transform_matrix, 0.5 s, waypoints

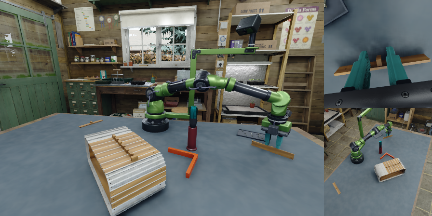R 175 583 28, -14 11 -98, 64 77 0, 30. Camera 864 198 366, -95 -17 -26, -18 98 0
matrix: -0.759 0.637 -0.135 0.175 0.627 0.771 0.108 0.583 0.173 -0.003 -0.985 0.028; gripper: 0.030

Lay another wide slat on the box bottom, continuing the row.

matrix: -0.759 0.637 -0.135 0.195 0.627 0.771 0.107 0.568 0.173 -0.003 -0.985 0.028
